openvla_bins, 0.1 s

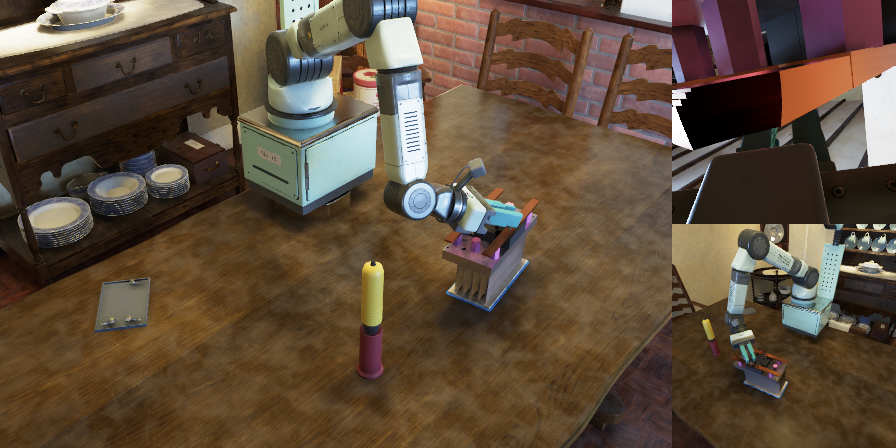R 329 -16 1272, 90 14 42, -29 -53 80, 17. Camera 877, 0 -84 -55

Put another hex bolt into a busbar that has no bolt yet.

119 124 121 125 129 131 46
